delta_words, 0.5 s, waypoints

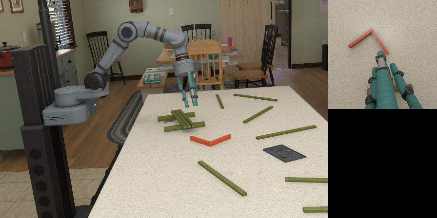R 91 461 1702, 13 94 -32, -69 -15 -71, 36. Base. Camera 631, -2 27 96, 100 8 0

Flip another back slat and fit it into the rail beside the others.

R down 15 near 79 tipaway 1 cw 29 tipright 12
